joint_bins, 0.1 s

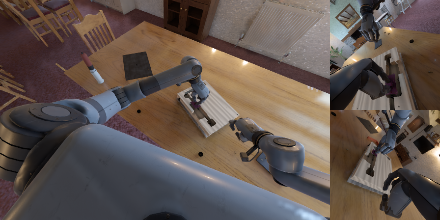R joints 84 104 -142 144 -21 -34 87, 378 -234 127, 16 -15 -98, 85 52 6, 1, tips 17 34 107, 25 59 109, 6 44 75, -13 40 67. L joints 38 24 -42 95 73 -81 -53, 500 -24 94, 1 0 -100, 29 96 1, 0, tips 16 -35 124, 24 -55 125, 6 -44 70, -13 -41 62. Torso joints 672. Base. Head 21 62. Camera 110 23 647, 44 17 -88, 36 -93 0

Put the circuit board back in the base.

128 128 128 128 128 128 128 2 128 128 128 128 128 128 128 128 128 128 128 128 128 128 126 128 126 129 126 0 128 128 128 128 128 128 128 128 128 128 128 128 128 128 128 128 128 128
